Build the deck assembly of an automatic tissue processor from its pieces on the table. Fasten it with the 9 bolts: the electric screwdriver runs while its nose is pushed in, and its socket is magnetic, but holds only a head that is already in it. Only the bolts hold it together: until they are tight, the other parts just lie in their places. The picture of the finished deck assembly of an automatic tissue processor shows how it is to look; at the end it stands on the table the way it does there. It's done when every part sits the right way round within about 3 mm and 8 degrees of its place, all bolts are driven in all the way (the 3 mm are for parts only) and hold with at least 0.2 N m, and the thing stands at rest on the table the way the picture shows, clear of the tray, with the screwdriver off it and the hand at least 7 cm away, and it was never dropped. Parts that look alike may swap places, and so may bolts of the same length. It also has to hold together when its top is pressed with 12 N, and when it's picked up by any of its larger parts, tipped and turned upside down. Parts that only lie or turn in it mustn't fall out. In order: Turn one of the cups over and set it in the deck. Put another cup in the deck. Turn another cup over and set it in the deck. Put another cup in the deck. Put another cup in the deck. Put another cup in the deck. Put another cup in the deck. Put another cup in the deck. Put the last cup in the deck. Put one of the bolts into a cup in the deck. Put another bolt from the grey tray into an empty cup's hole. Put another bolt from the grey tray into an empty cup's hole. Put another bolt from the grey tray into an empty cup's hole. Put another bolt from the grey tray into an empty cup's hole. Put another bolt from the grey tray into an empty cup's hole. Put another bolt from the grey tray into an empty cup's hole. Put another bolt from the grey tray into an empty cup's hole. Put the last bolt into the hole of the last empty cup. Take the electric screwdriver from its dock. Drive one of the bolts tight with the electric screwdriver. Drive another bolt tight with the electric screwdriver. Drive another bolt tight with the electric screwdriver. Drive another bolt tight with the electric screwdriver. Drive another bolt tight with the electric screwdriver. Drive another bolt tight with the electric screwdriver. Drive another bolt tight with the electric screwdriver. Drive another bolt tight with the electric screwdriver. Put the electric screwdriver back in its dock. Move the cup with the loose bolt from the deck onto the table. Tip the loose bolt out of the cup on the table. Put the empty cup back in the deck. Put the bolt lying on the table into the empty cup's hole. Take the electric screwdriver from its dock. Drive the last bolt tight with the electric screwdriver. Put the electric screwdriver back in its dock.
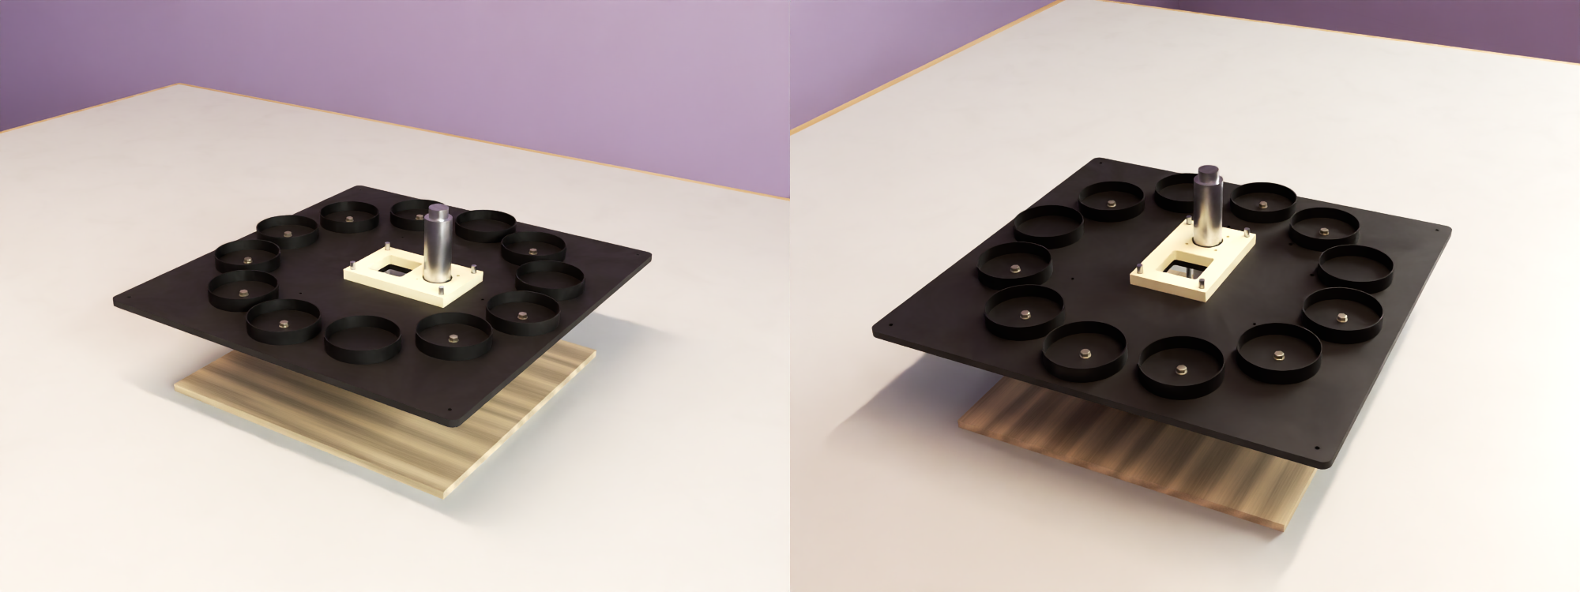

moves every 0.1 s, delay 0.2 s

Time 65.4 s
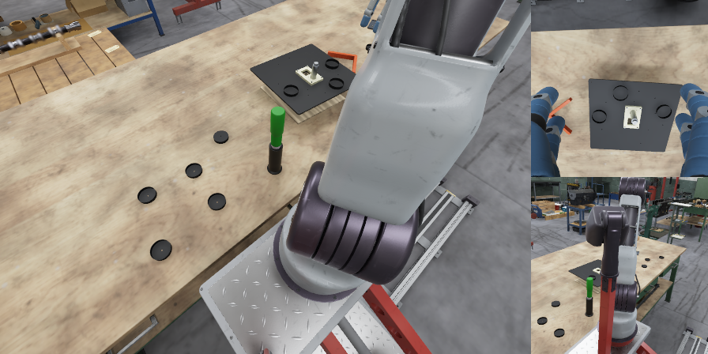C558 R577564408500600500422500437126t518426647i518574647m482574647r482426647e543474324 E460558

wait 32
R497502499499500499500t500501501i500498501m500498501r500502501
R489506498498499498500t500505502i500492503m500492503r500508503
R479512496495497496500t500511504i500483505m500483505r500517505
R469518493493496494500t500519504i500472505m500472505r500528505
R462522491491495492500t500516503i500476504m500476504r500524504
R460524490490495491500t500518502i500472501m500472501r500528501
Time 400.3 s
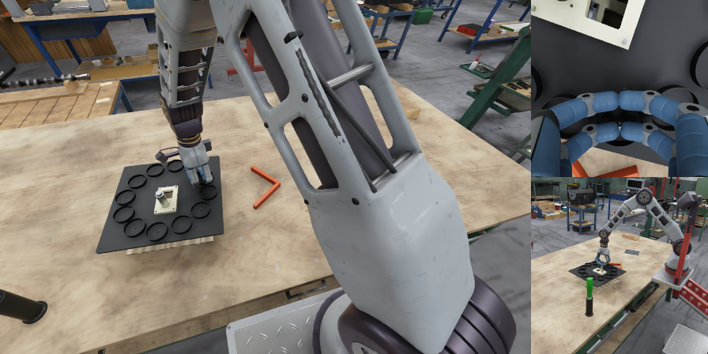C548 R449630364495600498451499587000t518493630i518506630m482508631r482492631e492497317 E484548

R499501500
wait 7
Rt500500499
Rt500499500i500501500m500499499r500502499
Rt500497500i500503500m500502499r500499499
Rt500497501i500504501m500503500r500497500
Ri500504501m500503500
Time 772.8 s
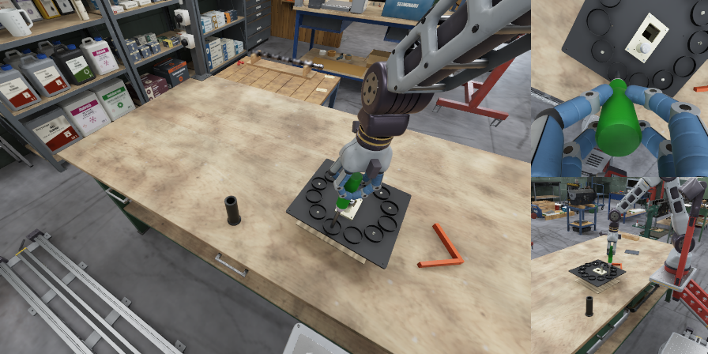C548 R551604333502600503600498500012t521486644i518514644m482504641r482494642e550476264 E530548

R500497499
R500494500
R500494500
R500492500
R500492500
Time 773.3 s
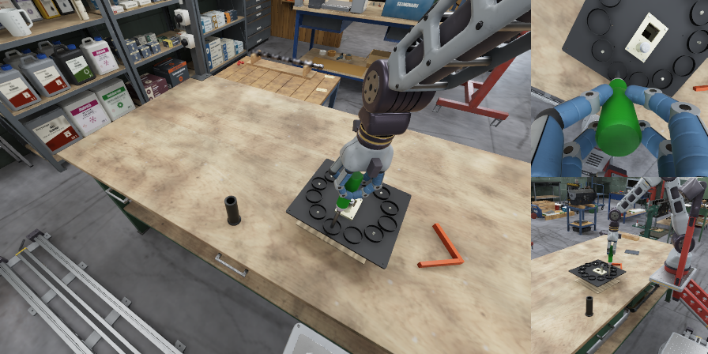C548 R551604333502600503600498500012t521486644i518514644m482504641r482494642e550475263 E530548

R499491502
R497488504
R489488511
R480492520
R479499523
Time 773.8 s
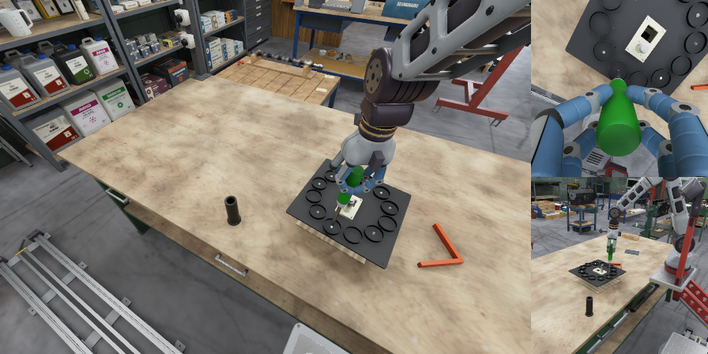C548 R550599334501600503600499500012t521486644i518514644m482504641r482494642e550474261 E530548

R485507516
R492508509
hold
hold
hold
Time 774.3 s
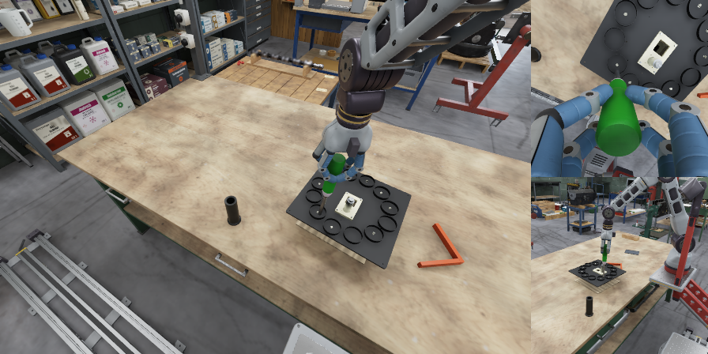C548 R542600342502600503600498500012t521486644i518514644m482504641r482494642e547477267 E530548

hold
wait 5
R500499500500500499500
hold
hold
R501500500501500501500
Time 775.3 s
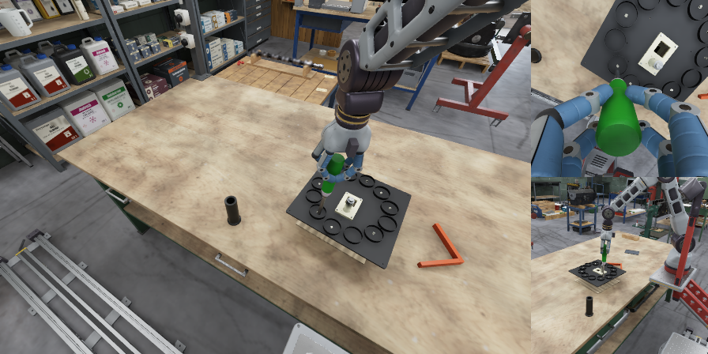C548 R542600342502600503600498500012t521486644i518514644m482504641r482494642e547477268 E530548

R502500499502500501500
R503500499503500501500
R504501499504500502500
R504502499504500502500
R503502499503500501500
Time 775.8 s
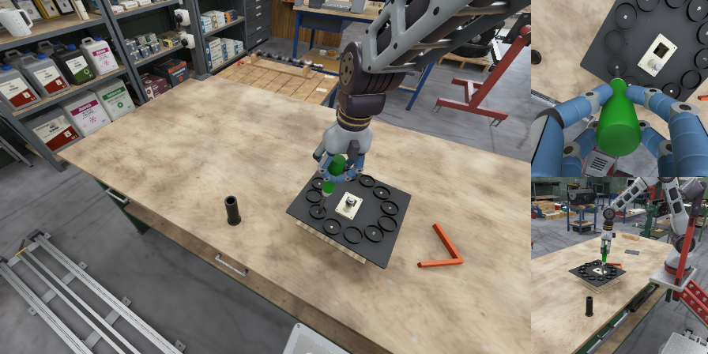C548 R542600342501600505600499500011t521486644i518514644m482504641r482494642e547477267 E530548

R502501500502500501500
R501500500
hold
hold
hold
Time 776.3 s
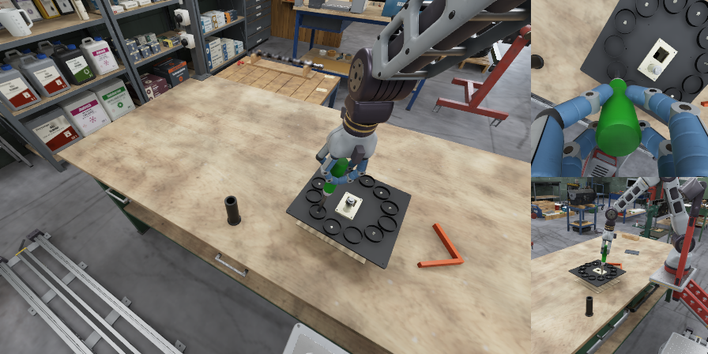C548 R544601342499599510600501500011t521486644i518514644m482504641r482494642e548476265 E530548

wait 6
R500500500
R499500501
R499501501
hold
hold
R500500500
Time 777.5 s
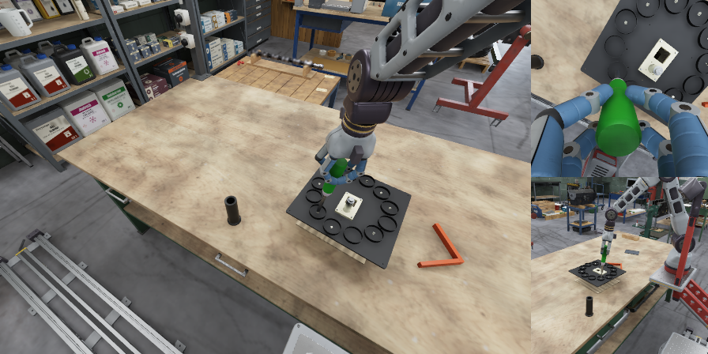C548 R543602342499599510600501500011t521486644i518514644m482504641r482494642e548477266 E530548

hold
R500501500
hold
hold
R500500500
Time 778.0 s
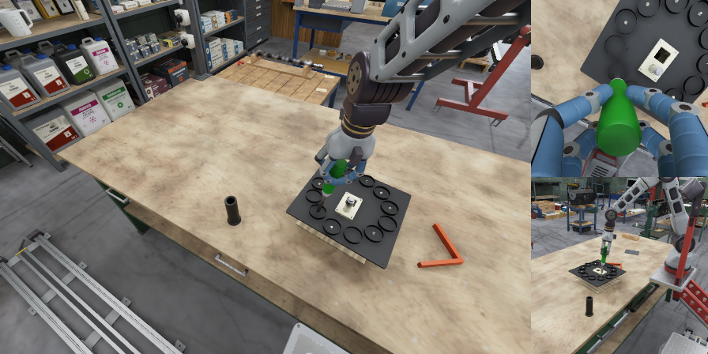C548 R543602343499599510600501500011t521486644i518514644m482504641r482494642e548477266 E530548

hold
hold
hold
hold
hold
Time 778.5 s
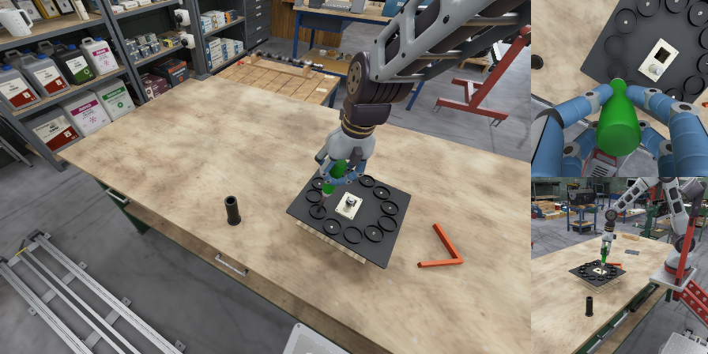C548 R543603342499599510600501500011t521486644i518514644m482504641r482494642e548477266 E530548

hold
hold
hold
hold
hold
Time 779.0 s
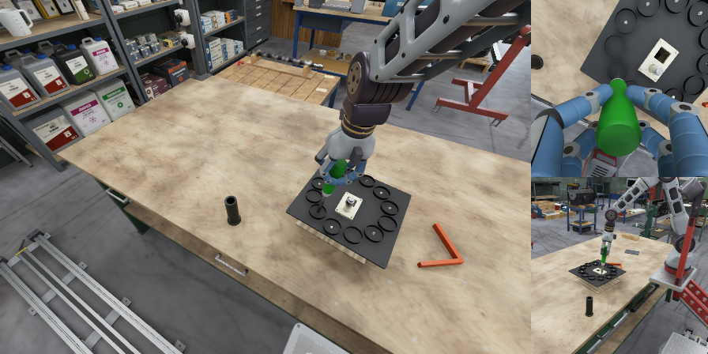C548 R543603342499599510600501500011t521486644i518514644m482504641r482494642e548477266 E530548

hold
hold
hold
R500500500
hold
R500500499
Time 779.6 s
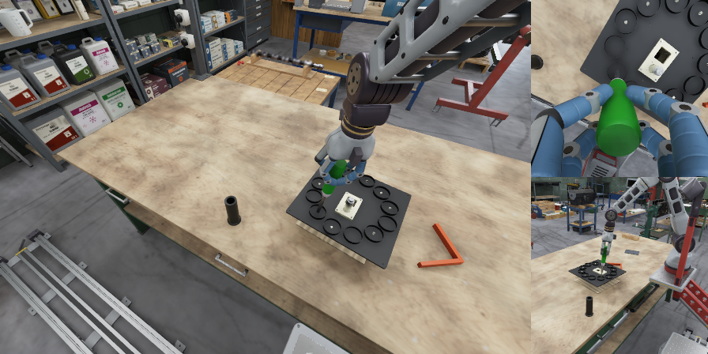C548 R543603342499599510600501500011t521486644i518514644m482504641r482494642e548477266 E530548

hold
R500500500
hold
hold
hold
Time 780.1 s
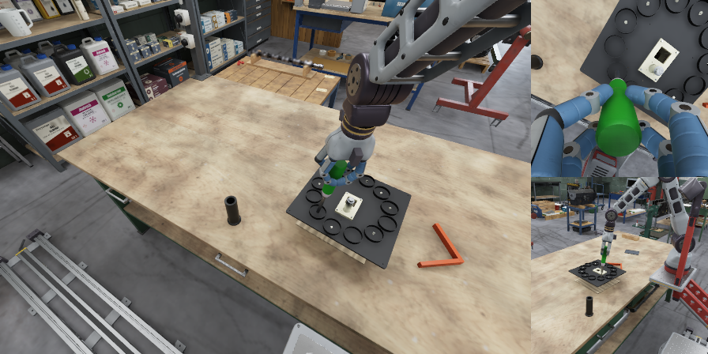C548 R543603342499599510600501500011t521486644i518514644m482504641r482494642e548477266 E530548

hold
hold
R500501500
hold
hold
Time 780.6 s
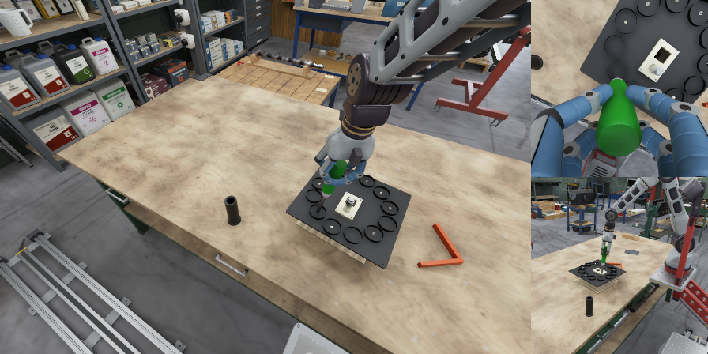C548 R543603342499599510600501500011t521486644i518514644m482504641r482494642e548477266 E530548

hold
hold
hold
hold
hold
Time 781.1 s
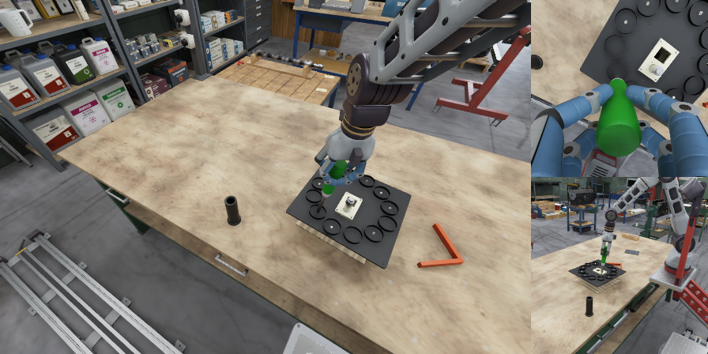C548 R544603342499599510600501500011t521486644i518514644m482504641r482494642e548477266 E530548

R499500501
R498499505498500499500
R497499507496500498500
R496499508496500498500
R497500506497500498500
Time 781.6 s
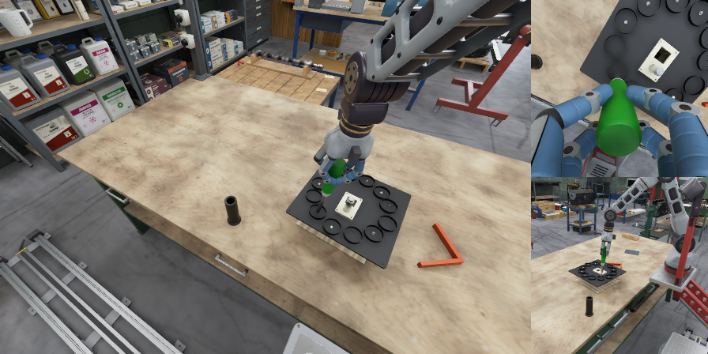C548 R543603344500600508600500500011t521486644i518514644m482504641r482494642e548477267 E530548

R498500504
R499500502499500499500
R499500501
hold
hold
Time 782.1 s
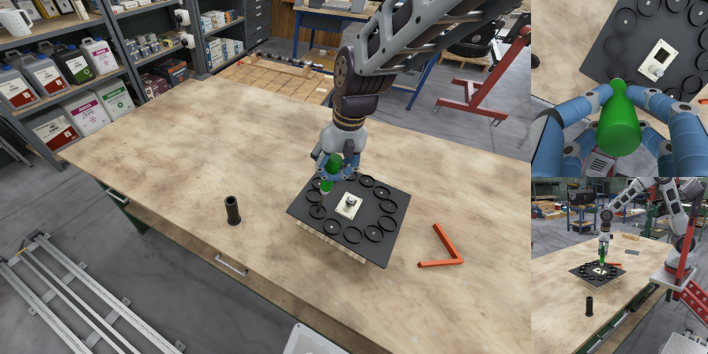C548 R542603346503600504600497500011t521486644i518514644m482504641r482494642e546479271 E530548

hold
hold
hold
hold
hold
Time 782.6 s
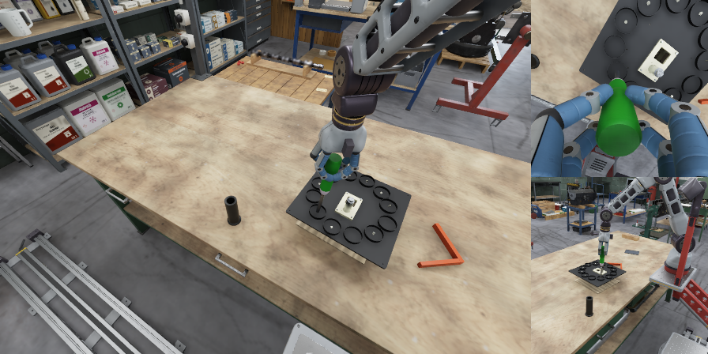C548 R542603346503600504600497500011t521486644i518514644m482504641r482494642e546479271 E530548

hold
hold
R500498500
hold
hold
R500499499
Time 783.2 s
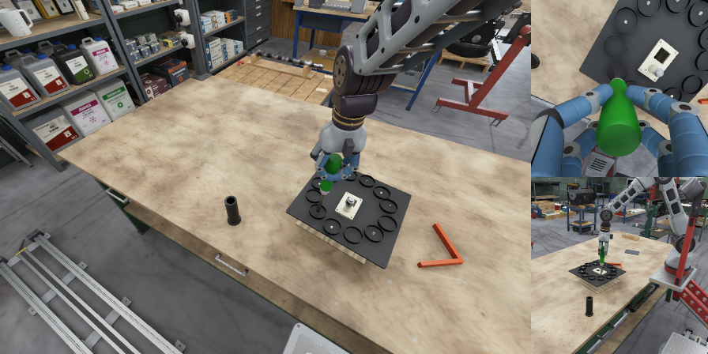C548 R542602346503600504600497500011t521486644i518514644m482504641r482494642e546479271 E530548

hold
hold
R500500500
R500501500
R500501500
R500501500
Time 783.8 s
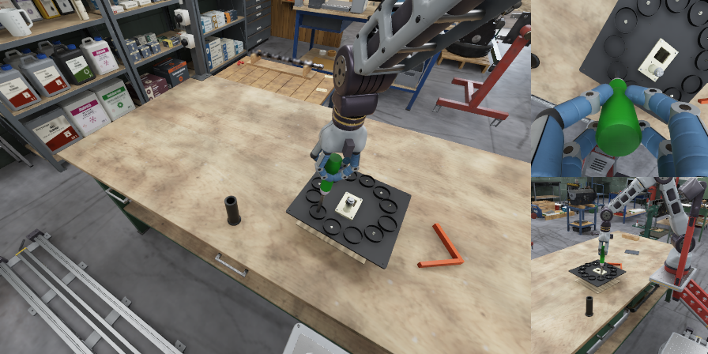C548 R542603345503600504600497500011t521486644i518514644m482504641r482494642e546479271 E530548

hold
R500500500
hold
hold
hold
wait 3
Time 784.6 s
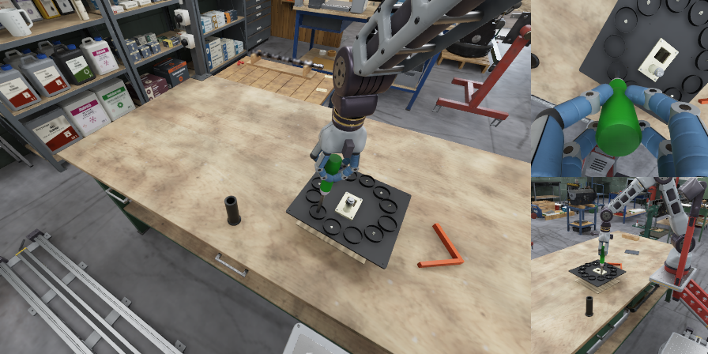C548 R542603345503600504600497500011t521486644i518514644m482504641r482494642e546479271 E530548

hold
hold
hold
hold
hold
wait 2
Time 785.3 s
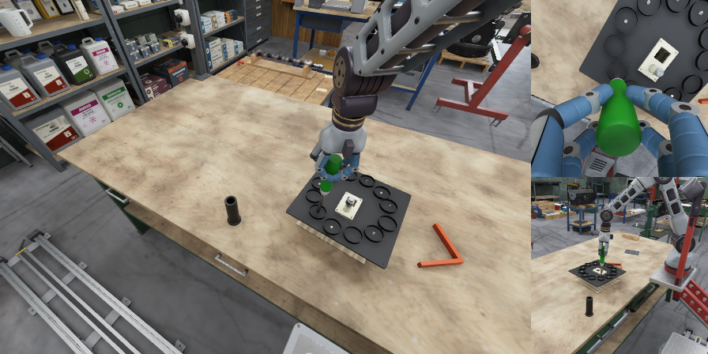C548 R542603345503600504600497500011t521486644i518514644m482504641r482494642e546479271 E530548

R500502500
R500503500
hold
R500503500
hold
R500503500
